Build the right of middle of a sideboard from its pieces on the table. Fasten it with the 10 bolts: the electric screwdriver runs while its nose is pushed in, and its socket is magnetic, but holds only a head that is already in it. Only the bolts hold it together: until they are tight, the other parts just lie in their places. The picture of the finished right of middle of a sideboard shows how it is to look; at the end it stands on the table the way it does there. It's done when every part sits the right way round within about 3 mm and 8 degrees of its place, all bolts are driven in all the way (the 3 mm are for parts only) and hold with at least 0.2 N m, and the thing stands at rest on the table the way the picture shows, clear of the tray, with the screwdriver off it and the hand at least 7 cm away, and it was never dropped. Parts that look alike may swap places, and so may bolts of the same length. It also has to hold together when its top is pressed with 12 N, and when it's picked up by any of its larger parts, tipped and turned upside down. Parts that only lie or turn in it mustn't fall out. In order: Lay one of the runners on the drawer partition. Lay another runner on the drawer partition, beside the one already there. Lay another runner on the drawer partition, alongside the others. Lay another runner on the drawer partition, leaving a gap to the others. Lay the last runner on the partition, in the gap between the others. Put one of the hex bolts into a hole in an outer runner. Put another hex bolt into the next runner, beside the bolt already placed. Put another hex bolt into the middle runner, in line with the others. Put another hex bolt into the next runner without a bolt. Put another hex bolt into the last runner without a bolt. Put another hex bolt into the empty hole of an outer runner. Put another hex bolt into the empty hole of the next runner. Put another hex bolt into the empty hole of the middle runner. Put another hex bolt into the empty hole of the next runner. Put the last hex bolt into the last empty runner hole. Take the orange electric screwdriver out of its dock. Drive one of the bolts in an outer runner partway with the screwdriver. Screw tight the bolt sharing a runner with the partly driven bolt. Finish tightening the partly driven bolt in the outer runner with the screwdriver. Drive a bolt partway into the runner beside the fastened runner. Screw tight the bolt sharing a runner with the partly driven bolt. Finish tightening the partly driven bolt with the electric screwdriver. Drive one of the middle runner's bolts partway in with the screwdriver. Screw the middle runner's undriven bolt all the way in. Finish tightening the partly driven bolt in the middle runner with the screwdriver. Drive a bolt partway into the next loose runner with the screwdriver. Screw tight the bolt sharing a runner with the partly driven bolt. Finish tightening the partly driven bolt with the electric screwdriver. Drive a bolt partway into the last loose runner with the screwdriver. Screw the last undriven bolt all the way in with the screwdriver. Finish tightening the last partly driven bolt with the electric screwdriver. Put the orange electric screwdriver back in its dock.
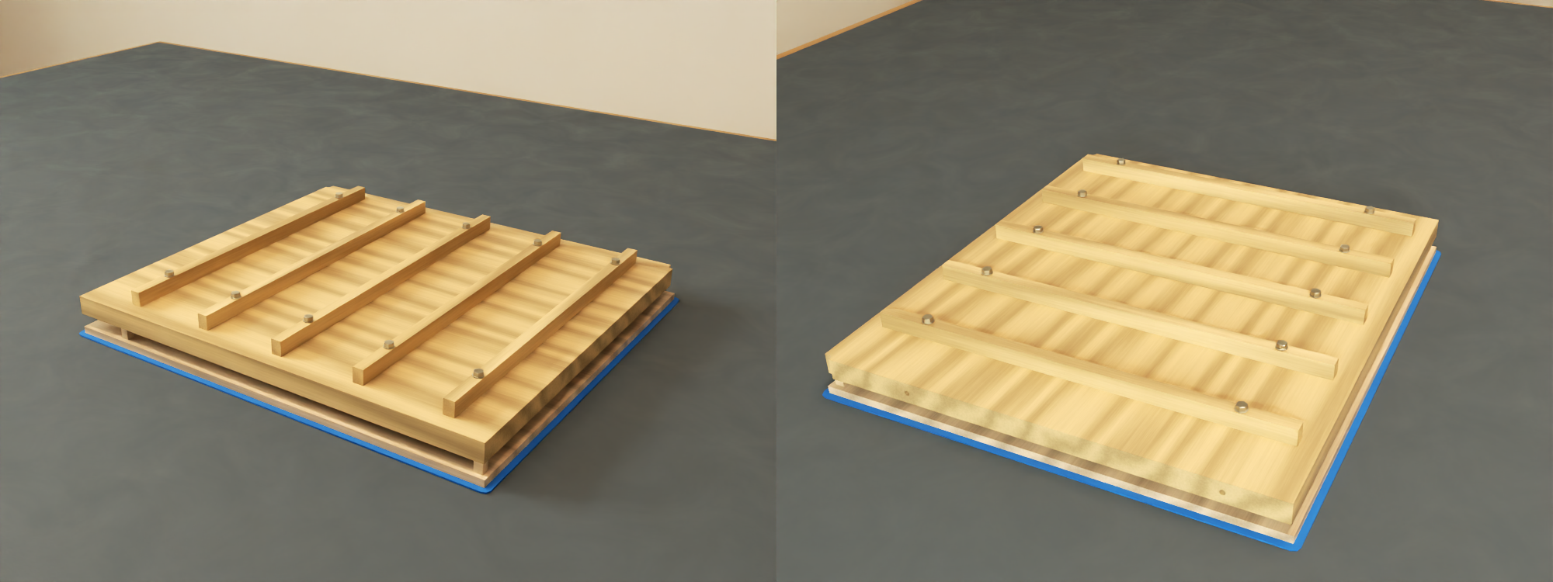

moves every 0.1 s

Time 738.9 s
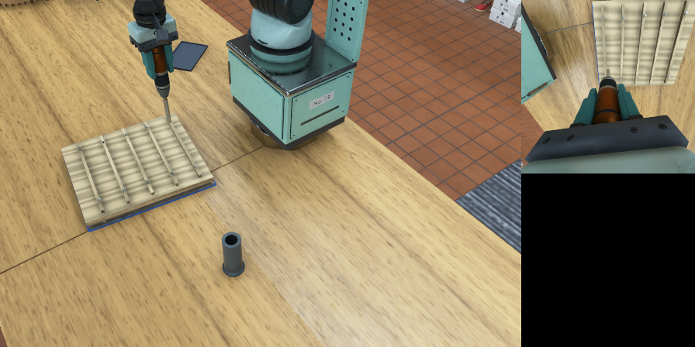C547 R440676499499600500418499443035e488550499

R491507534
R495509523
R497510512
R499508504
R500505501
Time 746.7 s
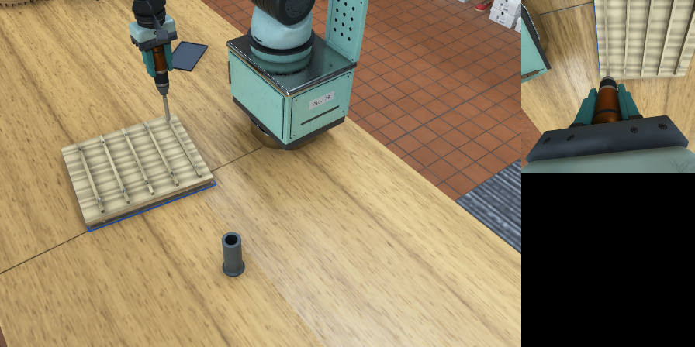C547 R438683508499600499418499443035e479553501

R500500500500488500500
R500500501500475500500
R500500501500467500500
R500500500500466500500
R500500500500465501500
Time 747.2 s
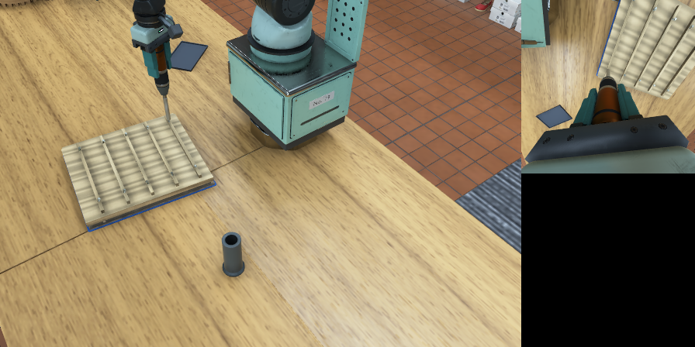C547 R438683508500600499451499413035e478553504

R500499500500465501500
R500499500500465500500
R499499500501466500500
R500499500500466501500
R500499500500465501500
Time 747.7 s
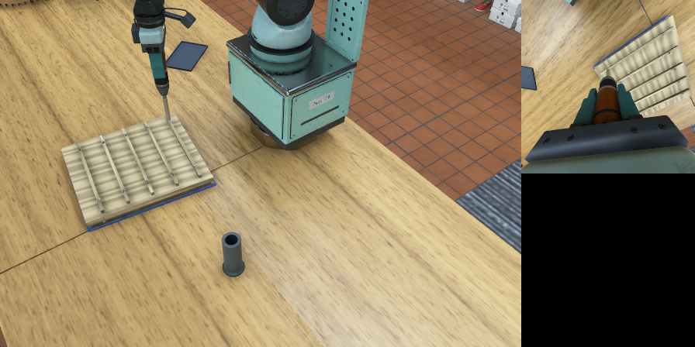C547 R438683508500600498514498401035e477553508

R500499500500465501500
R500499500500467500500
R500499500500478500500
R500499500500491500500
hold
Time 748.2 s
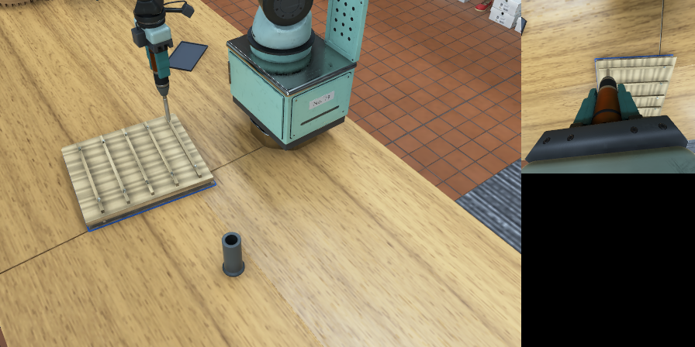C547 R438683508500600498557498418035e477552511

R500499500500500500500
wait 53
R500500500
hold
R500501500
R500502500
hold
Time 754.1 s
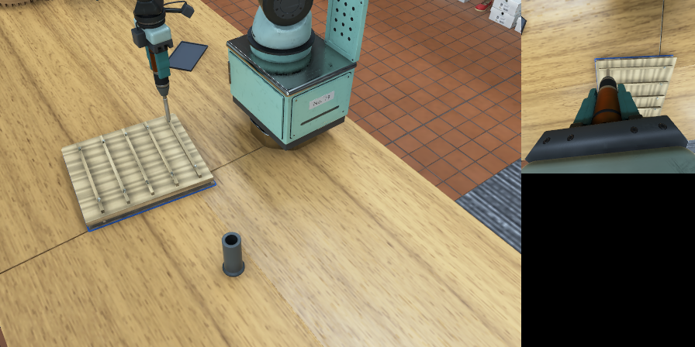C547 R438683508500600498557498418035e477553511

R500503500
R500504500
hold
R501503500
hold
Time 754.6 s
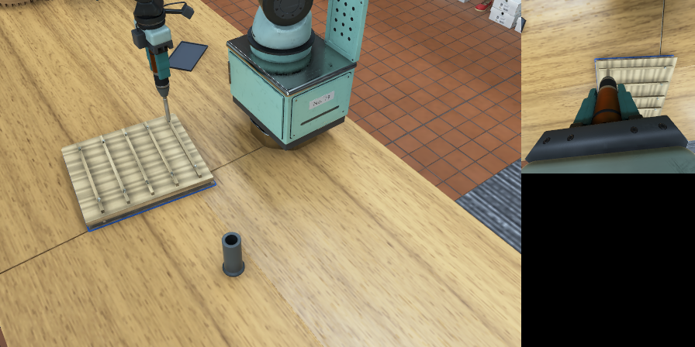C547 R438684508500600498557498418035e476553511

R500503500
hold
R500503500
hold
hold
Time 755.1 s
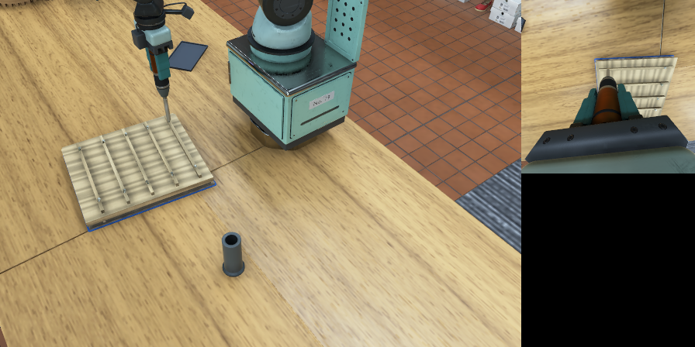C547 R438684508500600498557498418035e476553511

hold
hold
hold
R500503499
hold
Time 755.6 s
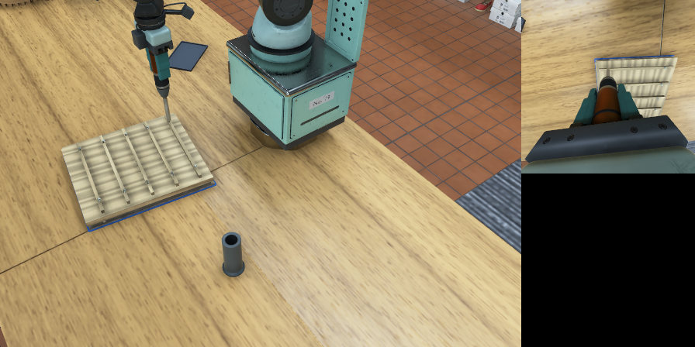C547 R438684508500600498557498418035e476553511

hold
hold
R500503500
hold
hold
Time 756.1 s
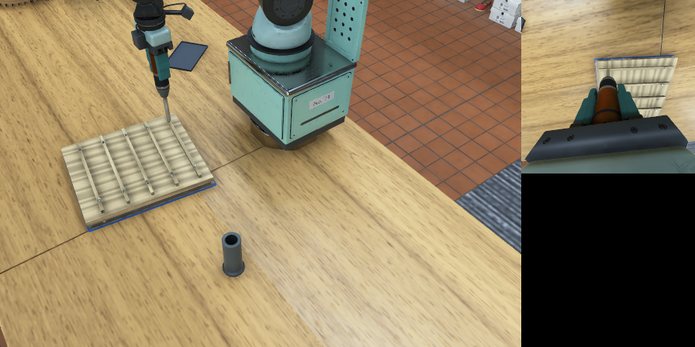C547 R438684508501600498557498418035e475553511

hold
hold
R500503500
hold
hold
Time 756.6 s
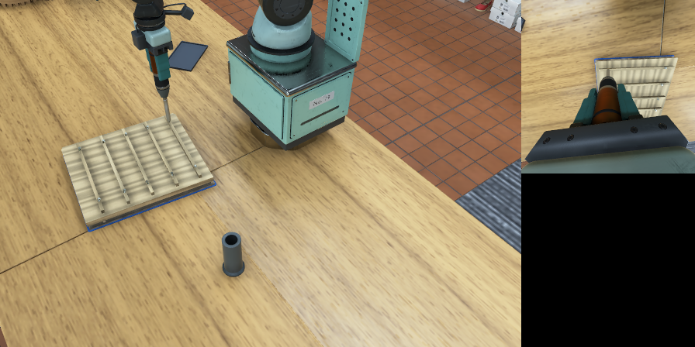C547 R438685508501600498557498418035e475553511

R501502500
hold
R501503500
hold
hold
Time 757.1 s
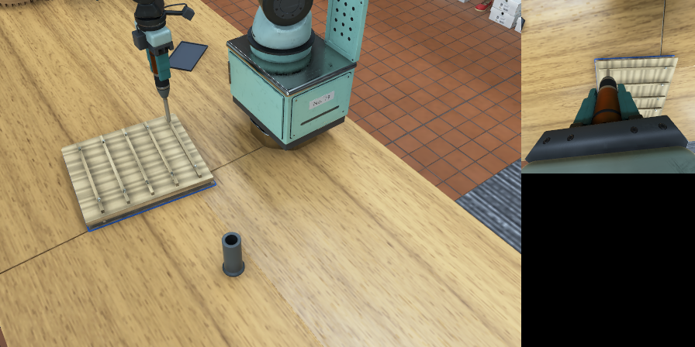C547 R438685508500600498557498418035e475553511

hold
hold
hold
hold
R500503500
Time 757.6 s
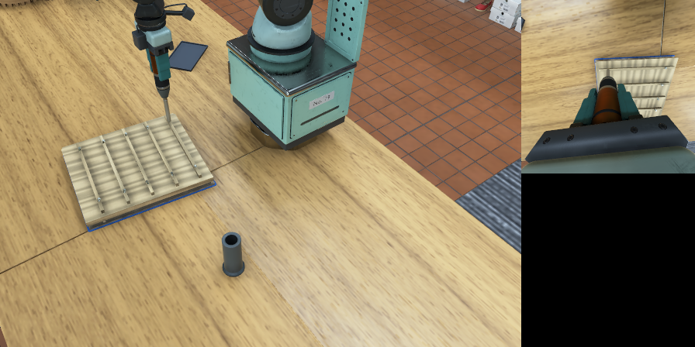C547 R438685508500600498557498418035e475553511

hold
hold
hold
hold
hold
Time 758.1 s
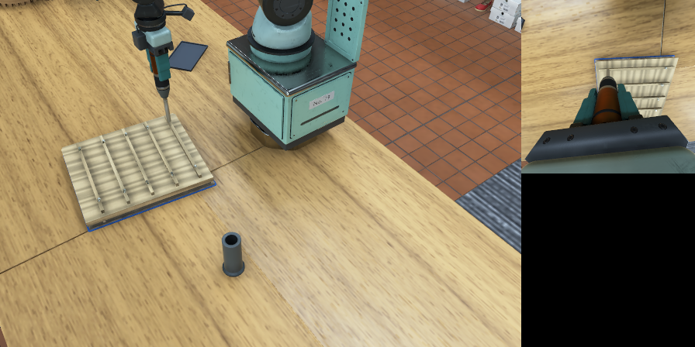C547 R438685508500600498557498418035e475553511

hold
R500503501
hold
hold
hold
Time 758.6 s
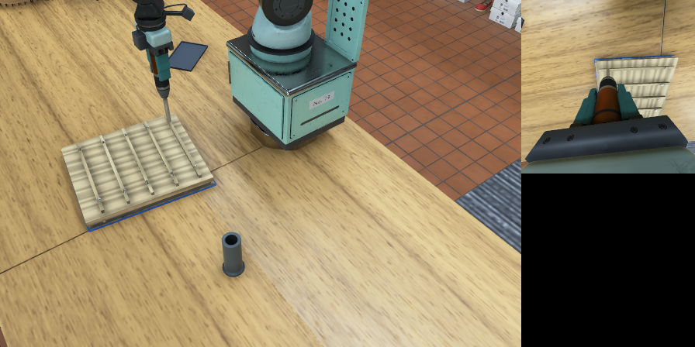C547 R438685508500600498557498418035e475553511

hold
hold
R500503500
hold
R500503499
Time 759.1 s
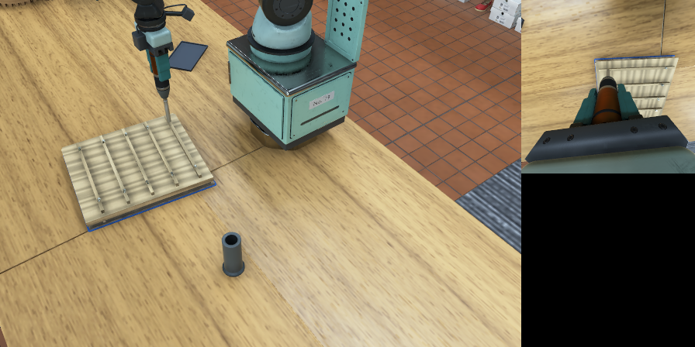C547 R438685508500600498557498418035e475553511

hold
R501503500
hold
R500503500
hold
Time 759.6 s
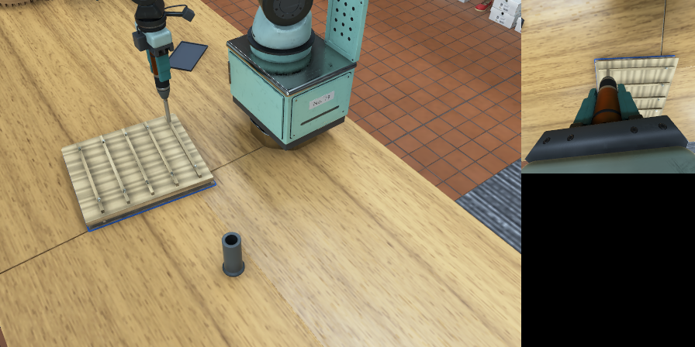C547 R438685508500600498557498418035e474554511

hold
hold
hold
hold
R500503500
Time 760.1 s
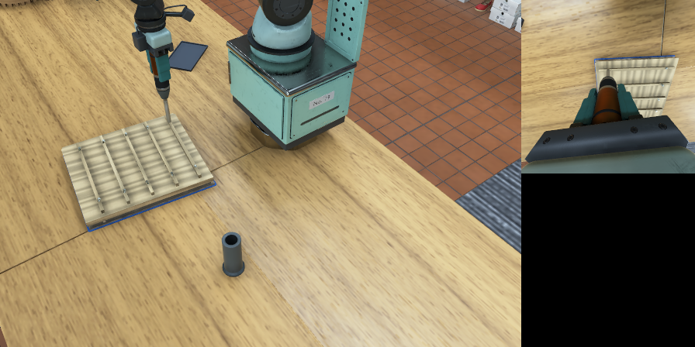C547 R438686508500600498558498418035e474554511

hold
R500503500
hold
hold
hold
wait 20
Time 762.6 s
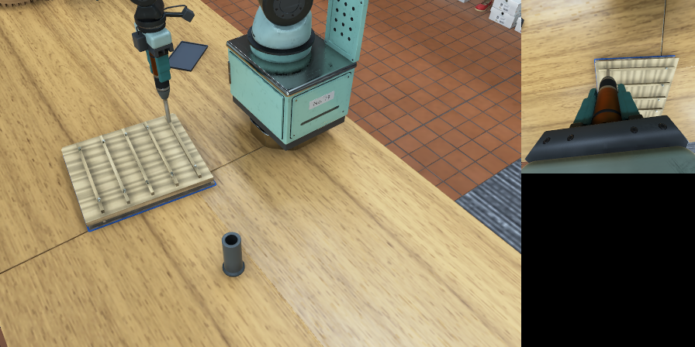C547 R438686508500600498557498418035e474554511

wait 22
R501498500
R501491500
R502485493
R502479483
R506481470
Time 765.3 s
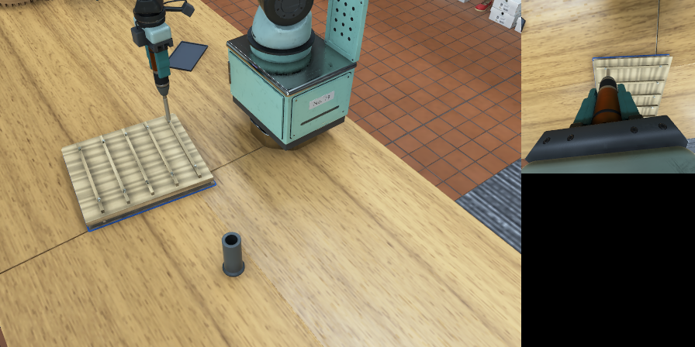C547 R439680504500600498557498418035e481551510

R512488459
R518493452
R522495449
R524498452
R525502455
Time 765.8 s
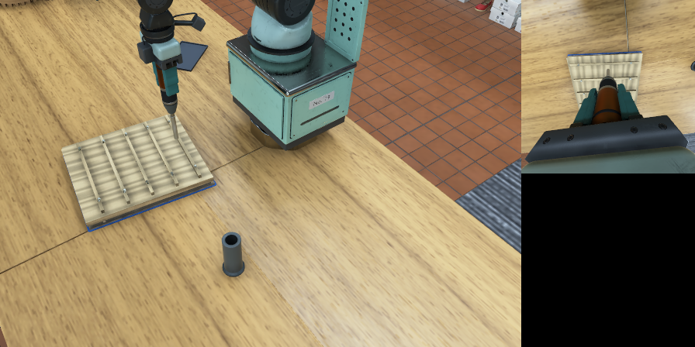C547 R449676480500600499557499418035e488550503

R525504463
R525505470
R519508480
R511510488
R505509495
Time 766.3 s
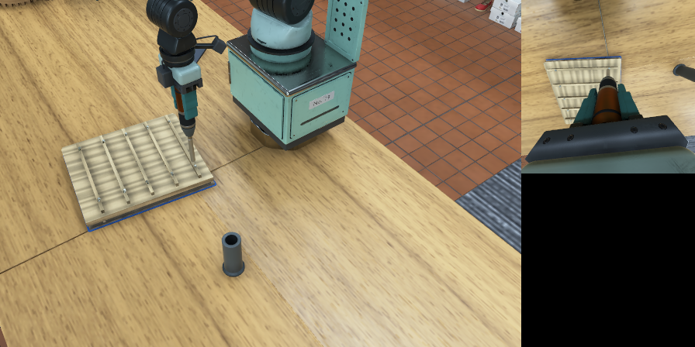C547 R459681466500600498557499418035e489551495

R502506499
R501502501
hold
hold
R500499500
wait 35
R500500500
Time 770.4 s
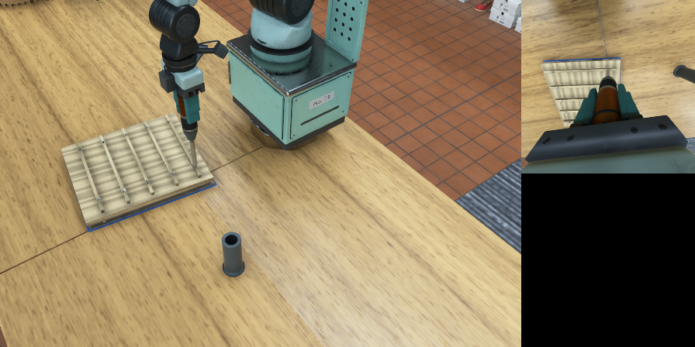C547 R460683466500600498557499418035e488552493

R501501500500500501500
R501501500
hold
hold
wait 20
R500500500
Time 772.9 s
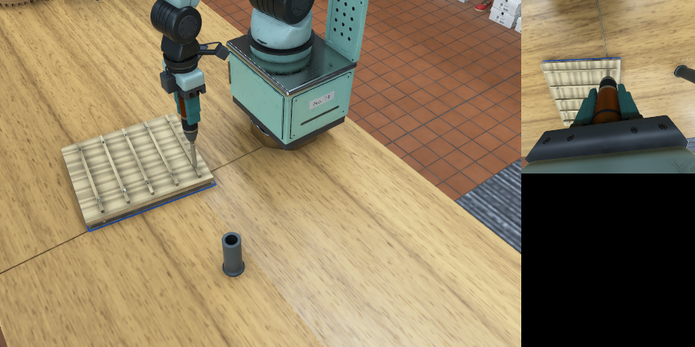C547 R460683466499600498557499418035e488552493

R500501500
R500502500
R500502500
R500503500
R500503500
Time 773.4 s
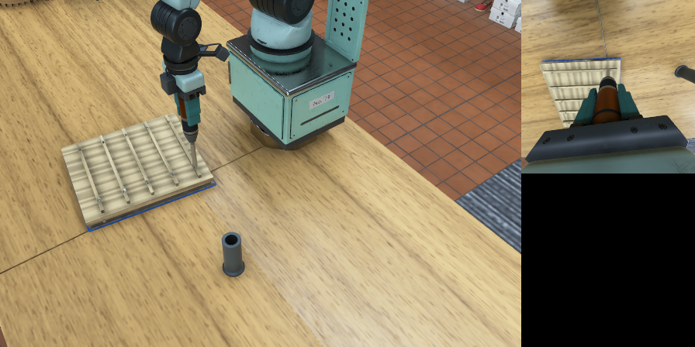C547 R460684466499600498557499418035e487553492

R500504500
hold
R500503500
R500503500
R500503500
